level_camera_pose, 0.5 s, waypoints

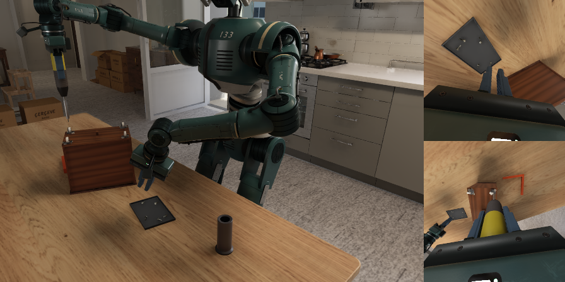R -497 189 1042, 0 100 0, -53 0 85, 37. L -197 474 819, -34 90 28, -89 -40 22, 12. Base. Camera 577, 0 38 93, 100 -1 0
R376547511500600500447500585037 L451619455466590528411460522012 B500500500

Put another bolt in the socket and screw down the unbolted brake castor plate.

R374552511499600500447500585001 L461633447486598489422496563008
